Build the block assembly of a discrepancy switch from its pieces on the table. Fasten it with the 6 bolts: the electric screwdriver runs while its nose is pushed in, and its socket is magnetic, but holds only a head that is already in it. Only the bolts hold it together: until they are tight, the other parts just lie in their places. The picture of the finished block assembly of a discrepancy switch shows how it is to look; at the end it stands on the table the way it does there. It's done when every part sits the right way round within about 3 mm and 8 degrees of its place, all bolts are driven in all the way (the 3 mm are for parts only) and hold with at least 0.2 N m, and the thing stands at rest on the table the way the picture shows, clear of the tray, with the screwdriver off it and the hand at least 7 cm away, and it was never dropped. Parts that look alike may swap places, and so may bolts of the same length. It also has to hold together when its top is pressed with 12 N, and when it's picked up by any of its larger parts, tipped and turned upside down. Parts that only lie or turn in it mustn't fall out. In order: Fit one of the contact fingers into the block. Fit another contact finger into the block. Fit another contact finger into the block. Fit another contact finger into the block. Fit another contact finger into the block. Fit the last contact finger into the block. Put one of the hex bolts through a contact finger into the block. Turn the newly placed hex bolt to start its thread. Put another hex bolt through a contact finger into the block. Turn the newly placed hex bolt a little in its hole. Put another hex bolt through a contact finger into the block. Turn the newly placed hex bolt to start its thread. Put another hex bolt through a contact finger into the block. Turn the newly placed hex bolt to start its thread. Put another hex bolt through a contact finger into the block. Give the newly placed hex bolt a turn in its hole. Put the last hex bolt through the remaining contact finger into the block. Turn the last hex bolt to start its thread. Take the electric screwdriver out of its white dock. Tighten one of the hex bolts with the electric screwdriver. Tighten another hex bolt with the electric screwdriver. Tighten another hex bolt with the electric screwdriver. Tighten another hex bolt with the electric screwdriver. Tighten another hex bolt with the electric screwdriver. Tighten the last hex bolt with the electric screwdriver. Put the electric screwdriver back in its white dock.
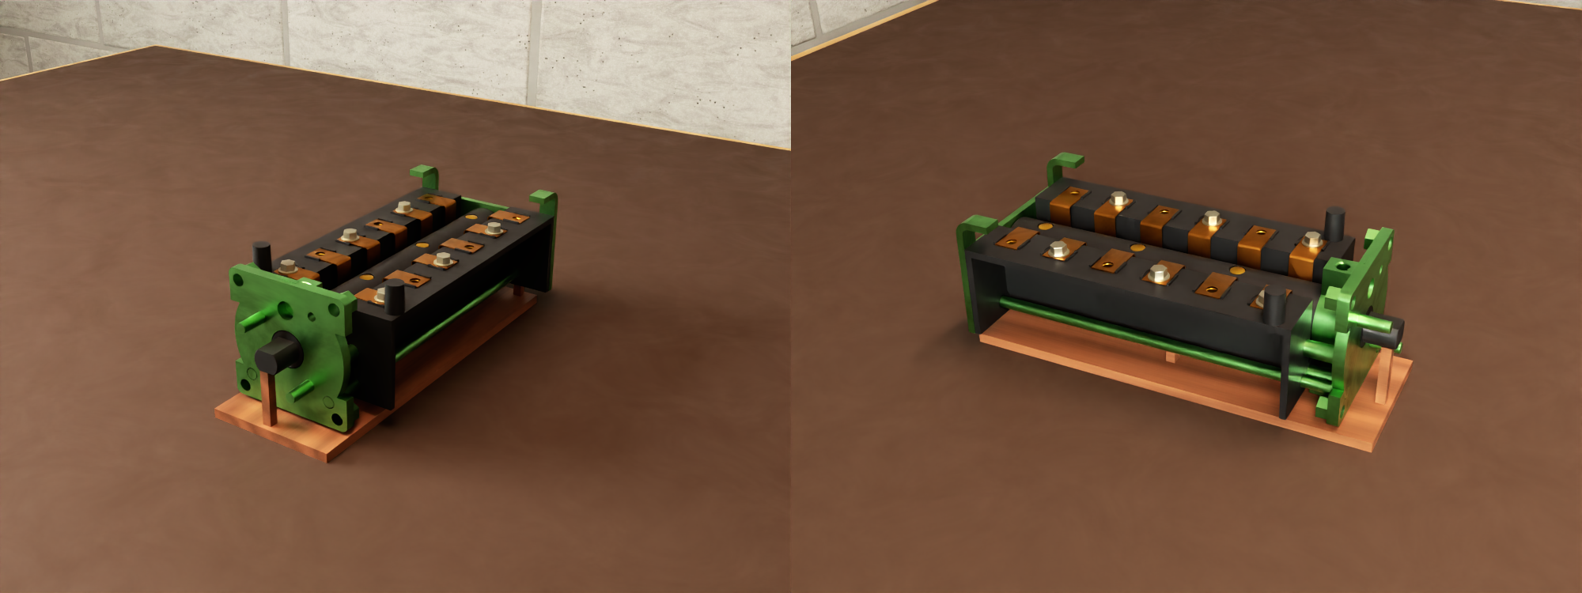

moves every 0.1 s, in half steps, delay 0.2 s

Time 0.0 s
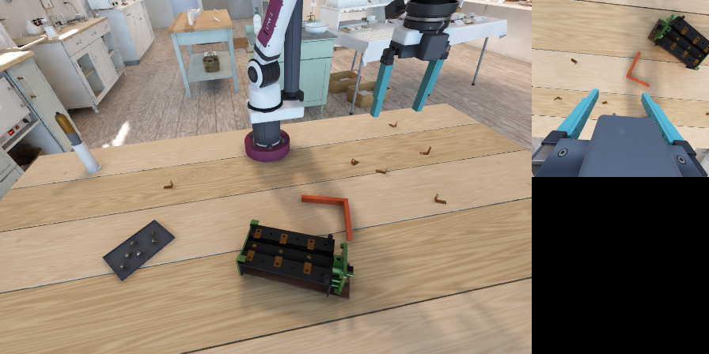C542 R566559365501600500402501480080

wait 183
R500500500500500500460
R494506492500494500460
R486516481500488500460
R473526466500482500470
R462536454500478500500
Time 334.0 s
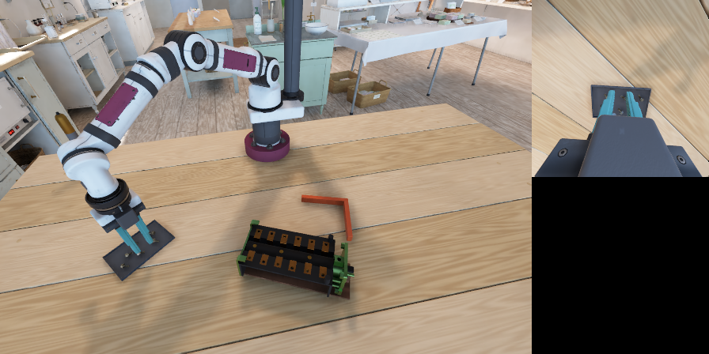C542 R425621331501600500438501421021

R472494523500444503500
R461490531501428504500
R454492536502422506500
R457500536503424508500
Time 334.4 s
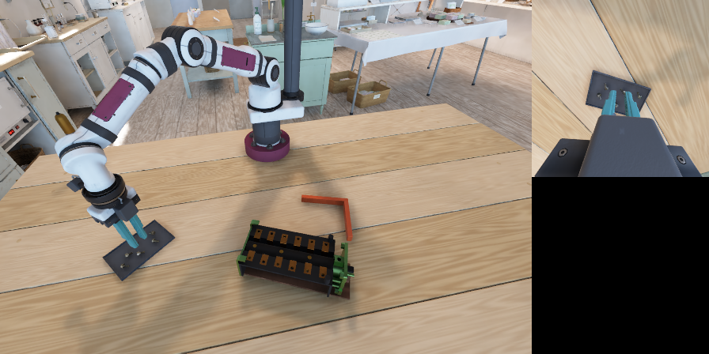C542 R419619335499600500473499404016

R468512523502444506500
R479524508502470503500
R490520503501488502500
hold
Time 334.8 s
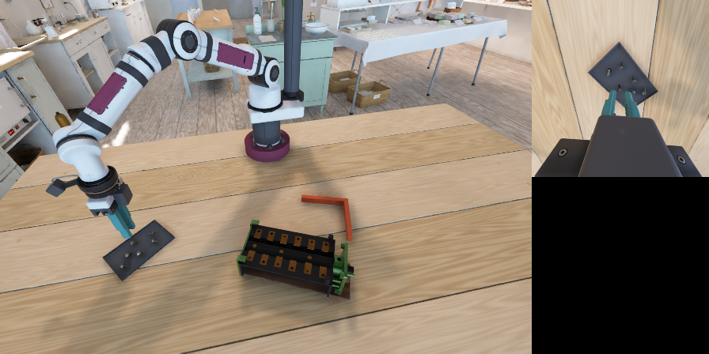C542 R411622340495600500516501401016

R500500500500500500500
hold
hold
hold
hold
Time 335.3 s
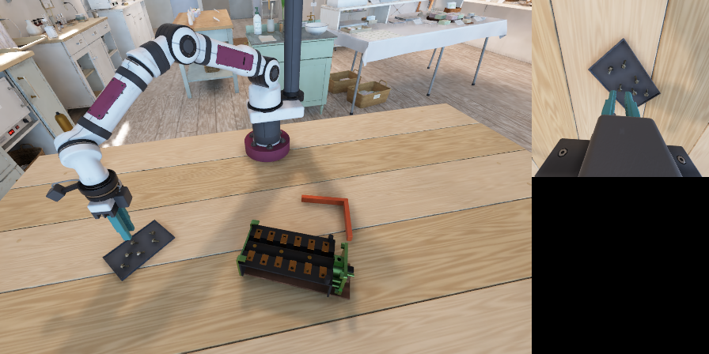C542 R411623340495600500517501401016

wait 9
R497508500
R489528498500502500500
R486540498
R486540498500502500500
R489532498
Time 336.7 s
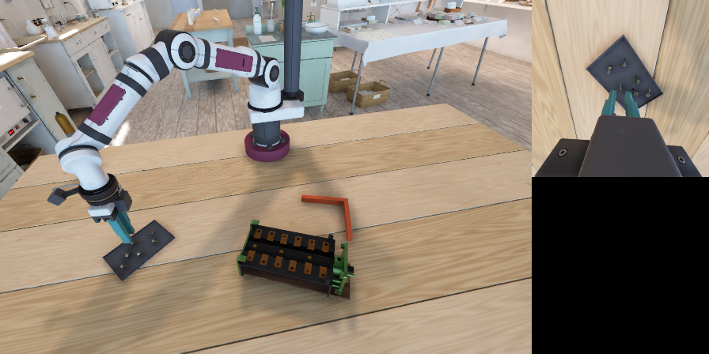C542 R409628340495600500516501401016

R494522499
R497512500
R498506501
hold
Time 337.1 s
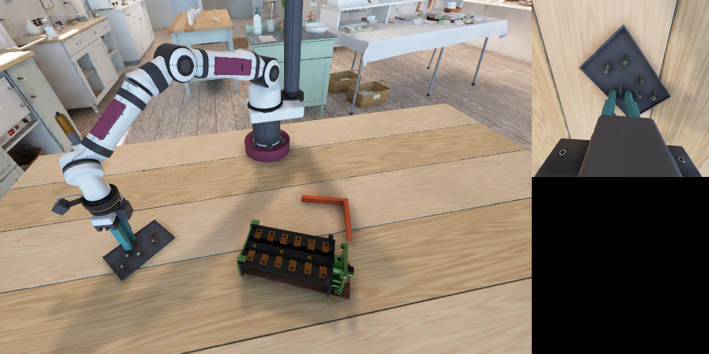C542 R408633340495600500515501401015

R500502500
hold
R500502500500500500485
hold
R498500501
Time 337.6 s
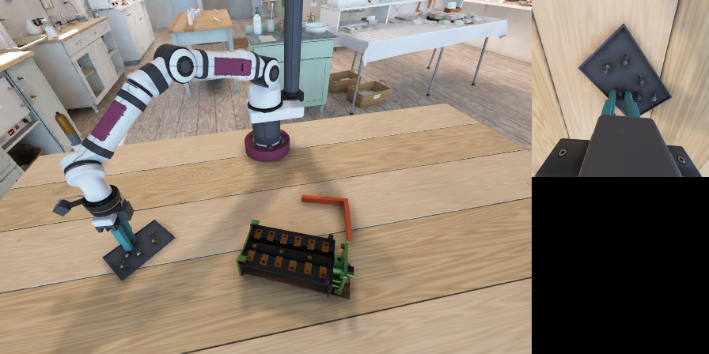C542 R408634340495600500515501401016

hold
R500500500
hold
hold
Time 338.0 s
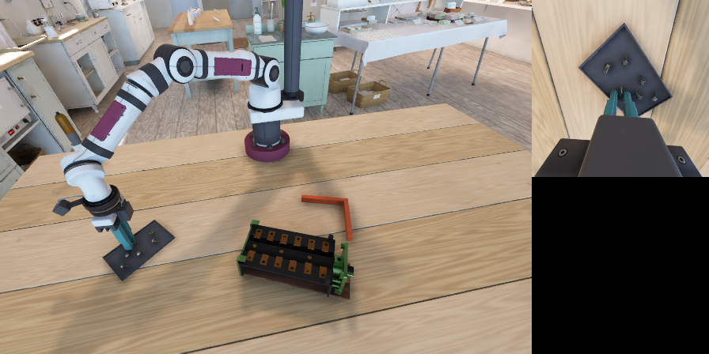C542 R407634340495600500515501401011

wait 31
R500498500
R500490500
R500478500
R503462500500498503500
R506446498499494506500
R524432495497490510500
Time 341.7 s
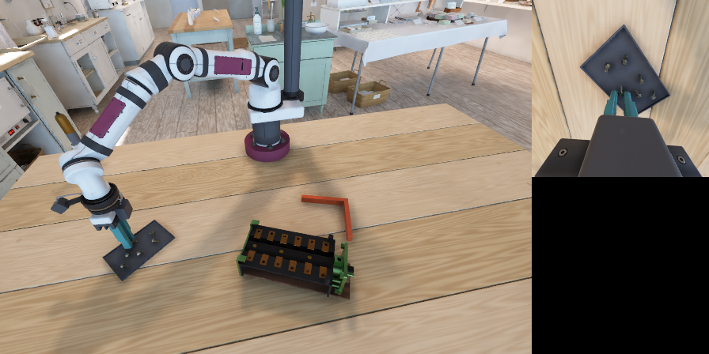C542 R408630340495600500515501401011

R545424490495486516500
R564428486492484520500
R579438483492482523500
R589450483489480523500
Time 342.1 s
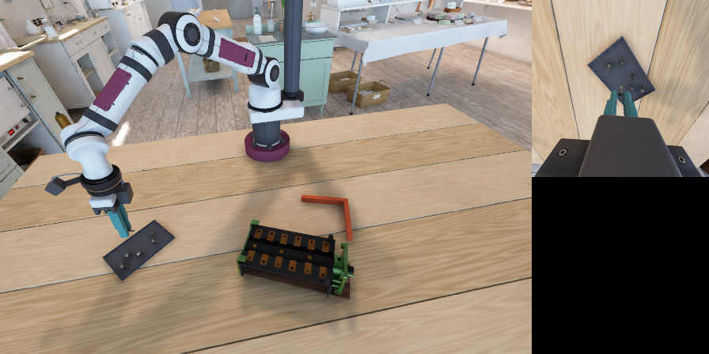C542 R416613337482598494526498403011

R594458484488480524500
R599464487485480523500
R602470491482480523500
R601476493482480523500
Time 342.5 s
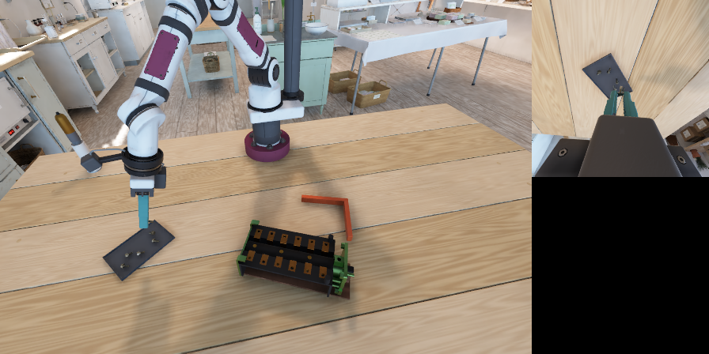C542 R433604334466593482538496408011

R604480497480478524500
R604486501479476525500
R606492503478476524500
R606496503476474522500
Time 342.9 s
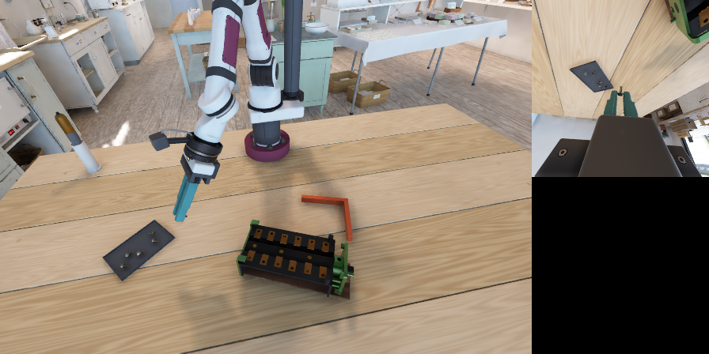C542 R456598333453580463554492416011

R605498505475472523500
R607502509475470523500
R608506513475470523500
R608512516473468524500
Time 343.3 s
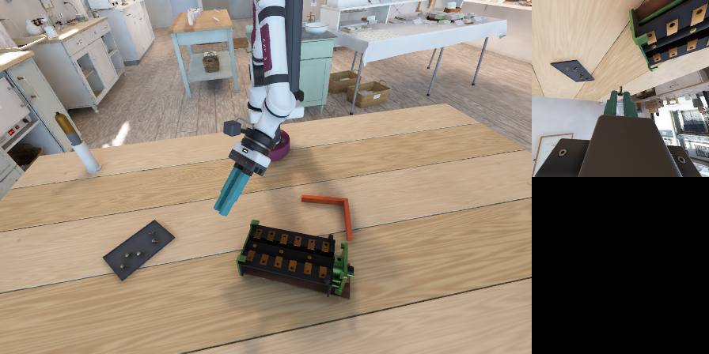C542 R478596334449562440571490430011

R604520518473466524500
R593532519476470525500
R578542520478474524500
R555544515482480520500
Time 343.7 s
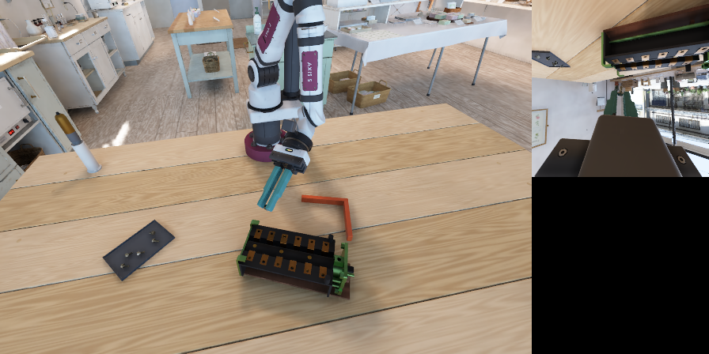C542 R501599338456539419586494450011

R529540509489488515500
R512526503496494508500
hold
hold
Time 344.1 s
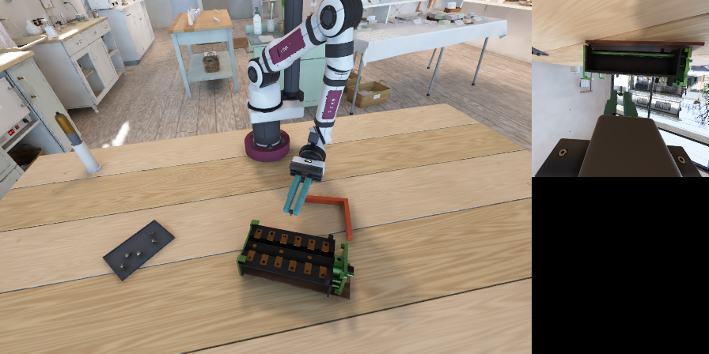C542 R511608341462523411592501461011

hold
hold
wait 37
R503500488
R506502471
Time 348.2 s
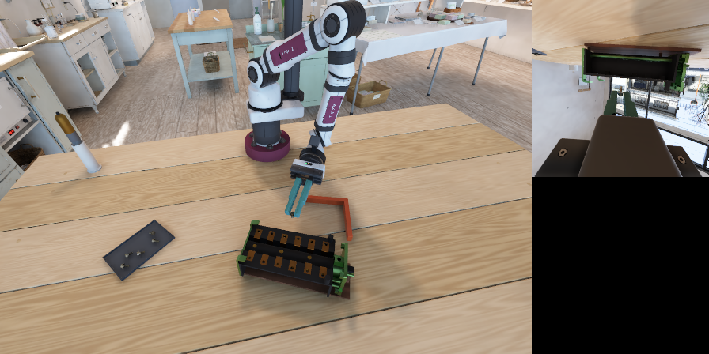C542 R511608341462524410592501461011

R506502461
R508502457
R508502460
R507504468
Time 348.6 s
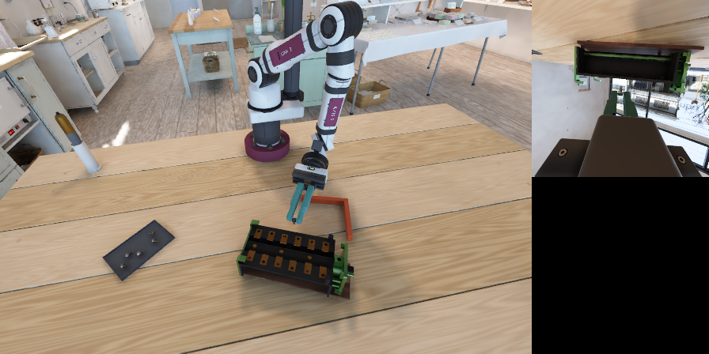C542 R512608334462524411592501461011

R503506480
R501510492
R502510499
R502506499
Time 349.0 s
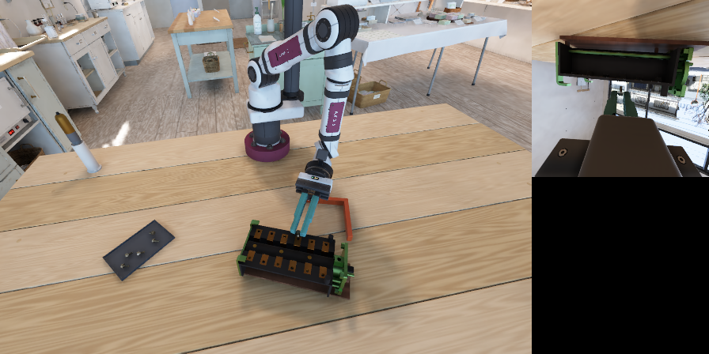C542 R513610328462523411592501461011

hold
R500502500
hold
R501504502
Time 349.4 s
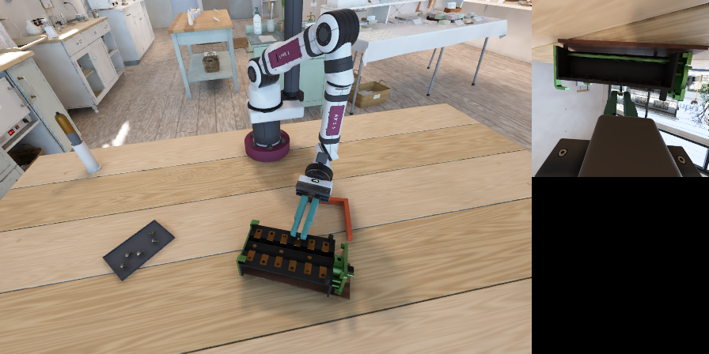C542 R514611328462524410592501461011

hold
R500502500
R499502498
R499502498
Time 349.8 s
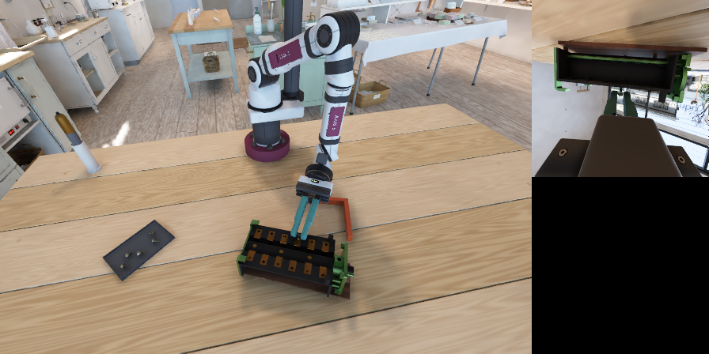C542 R514612328462524410592501461011

hold
hold
hold
hold
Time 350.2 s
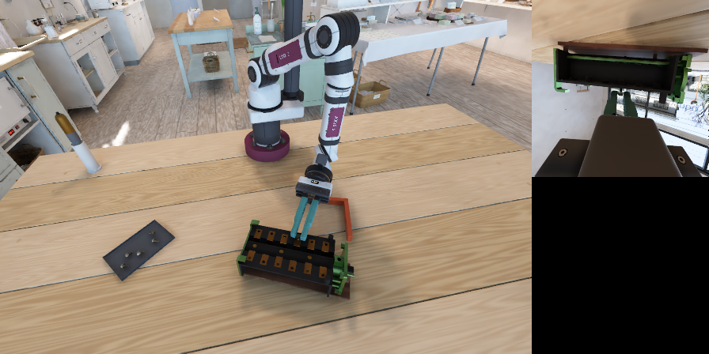C542 R514612328462524410592501461011

hold
R500502500
R500504500
R500506500
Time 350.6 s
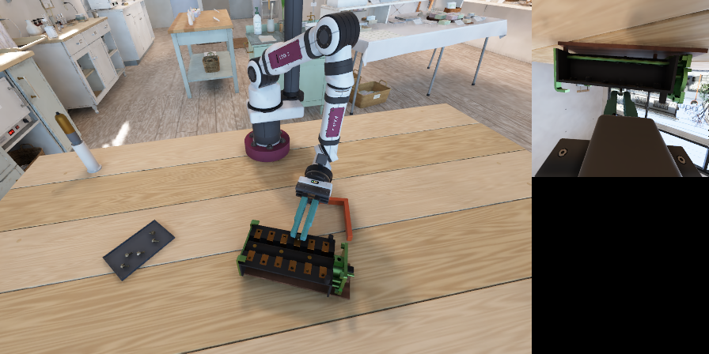C542 R514612328462524410592501461011

hold
R500504500
hold
hold
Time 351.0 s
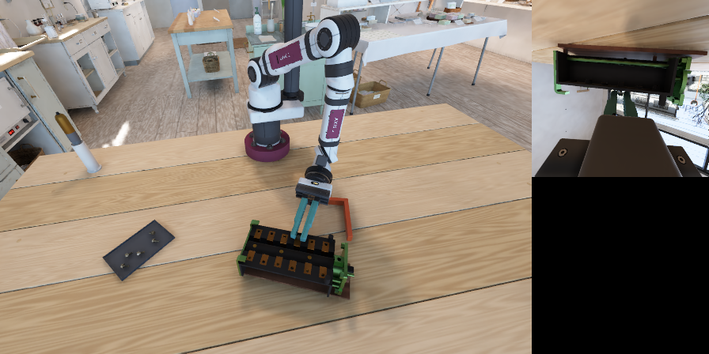C542 R514613328462524410592501461011

hold
hold
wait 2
R499502498
hold
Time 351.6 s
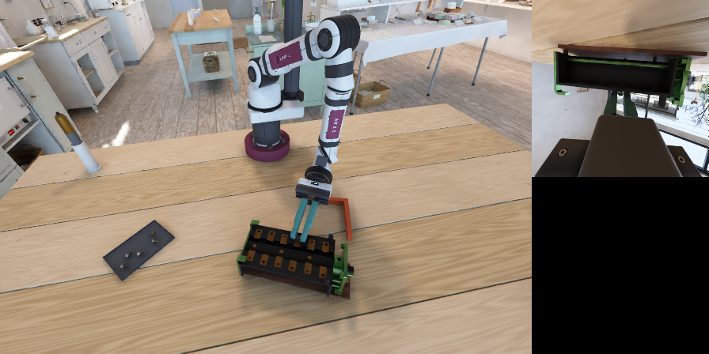C542 R514613328462524410592501461011

hold
R500502497
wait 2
R502502499
hold
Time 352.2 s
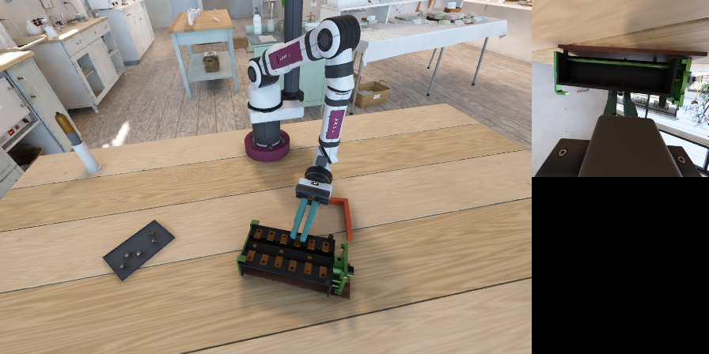C542 R514613328462523411592501461011

hold
R499500498
hold
hold
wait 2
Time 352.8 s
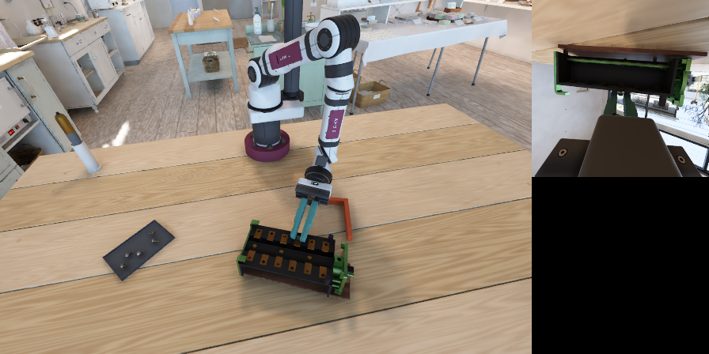C542 R514613328462524410592501461011

hold
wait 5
R500500500498500501515
R500500500498500501504
R500498500500500500500
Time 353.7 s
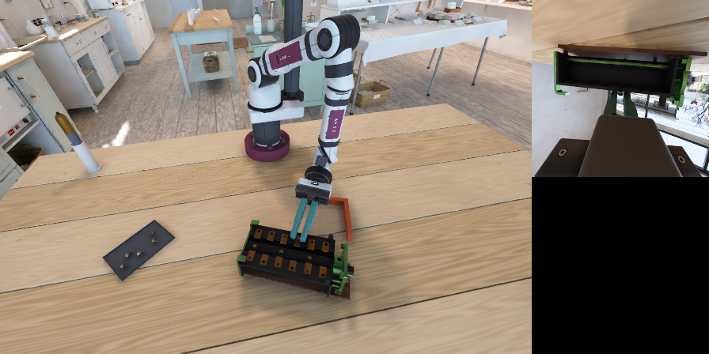C542 R514613328462523410592501461011

R500494500
R500490500502500499503
R500488500
R500486500506500498500
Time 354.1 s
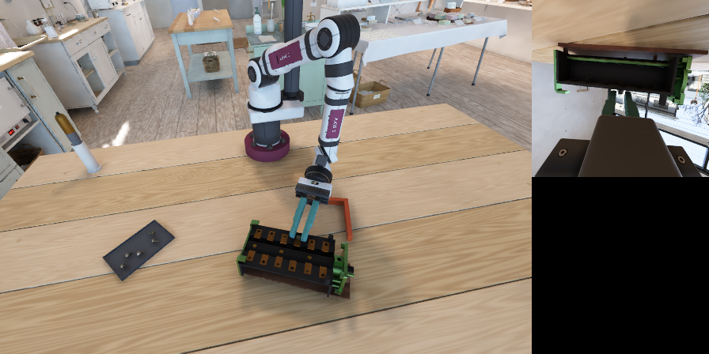C542 R514612328462524410592501461015

R502490499514500495500
R500494500523500491500
R500498503532500487500
R500498503540500484500
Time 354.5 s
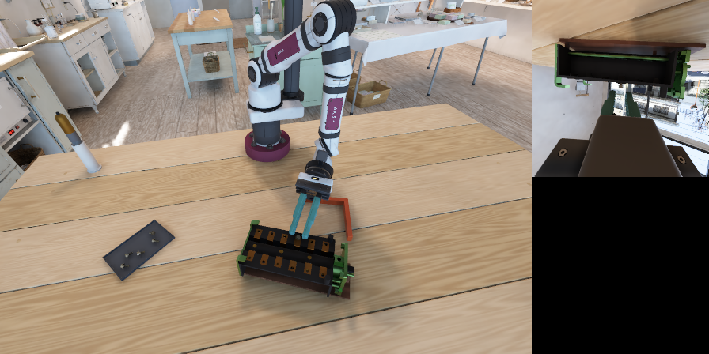C542 R514610328463534413592502462018

R500498503544500483500
R501498504546500482500
R501498504546500482500
R502498503546500482500
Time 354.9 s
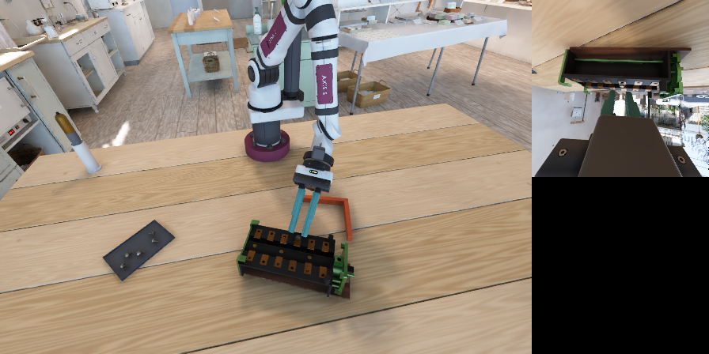C542 R513610328470567432592502462018

R504498502542500482500
R503498500535500484500
R500500503534500485500
R500500503534500485500
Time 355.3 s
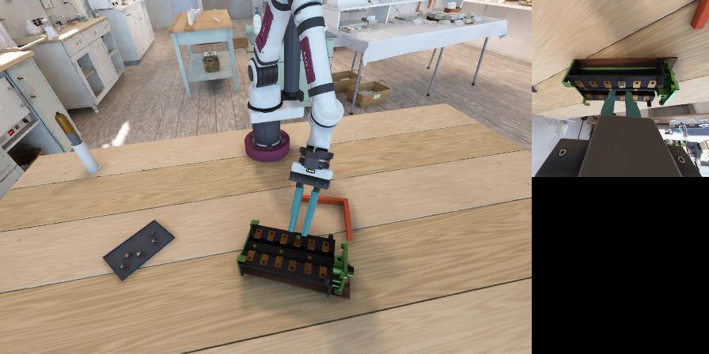C542 R514610328479586453593502462018

R501502504538500485500
R502504506543500484500
R506502505542500482500
R505502504535500484500
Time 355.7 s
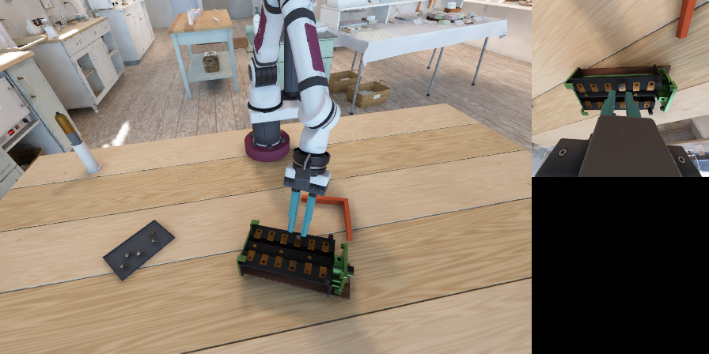C542 R514610329490597479592502462018

R502504503526500488500
R501506502517498493500
R500504500509498496500
hold
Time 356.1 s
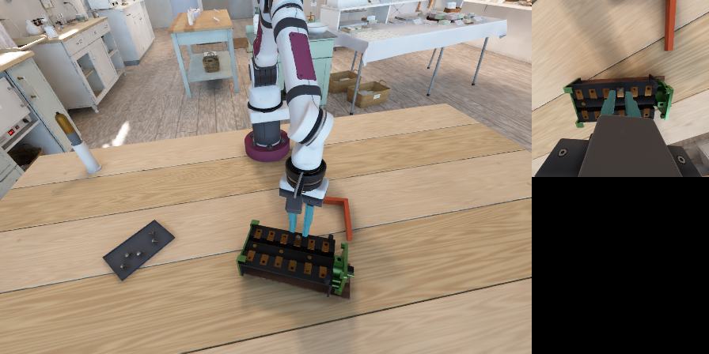C542 R515611330499600500593501463018

hold
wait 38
R500500500500500500497
R500504500500498500500
R499508498500492500500
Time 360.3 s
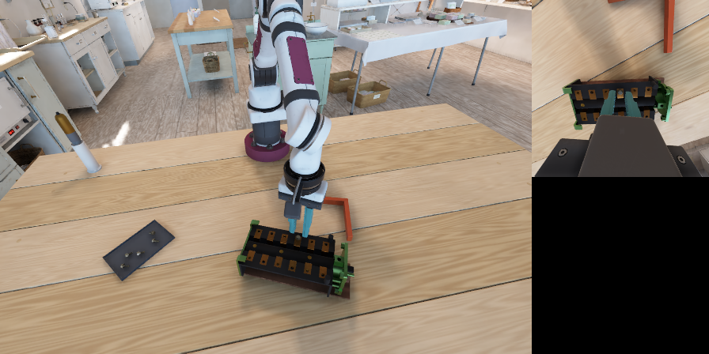C542 R514611330500600501593501463018

R498512497500490500500
R498514497500492500500
R499514498500494500500
R499510498
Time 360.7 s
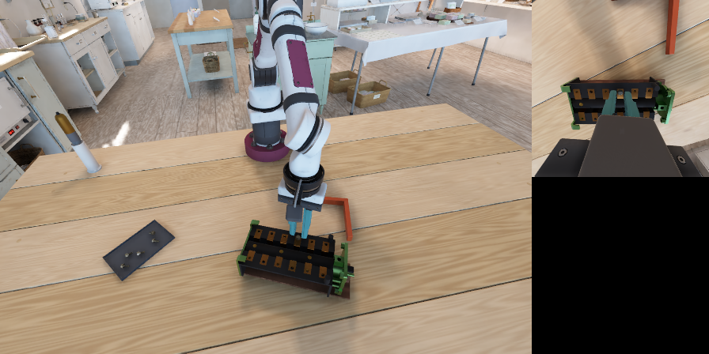C542 R514613329500600501595501468015

R500506500
R502504499
hold
R500502500
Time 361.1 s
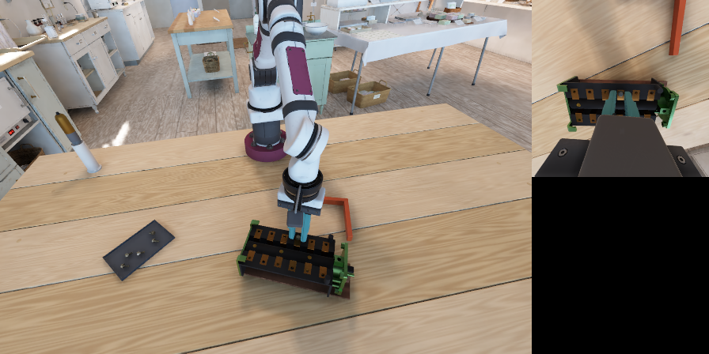C542 R514615329500600501595501470015

R498502501500500500495
hold
R500498500500500500497
hold
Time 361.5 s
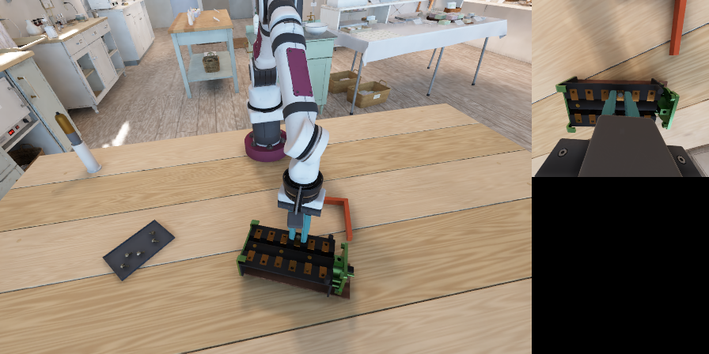C542 R514615329500600501595501470009

R500500500500500500497
hold
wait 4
R500500500500522500500
R500502500500566500500
